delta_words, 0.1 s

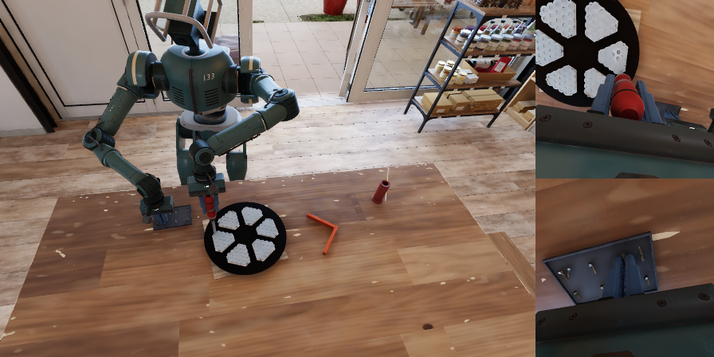R -372 968 616, 0 100 0, -98 0 -18, 4. L -159 781 545, 5 97 -25, -98 -1 -21, 30. Base. Camera 983, 3 75 66, 100 -4 0

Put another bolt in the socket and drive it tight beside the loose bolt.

R down 1 near 1 tipaway 0 close 4 L right 1 down 3 tipaway 0 close 30 B500500500
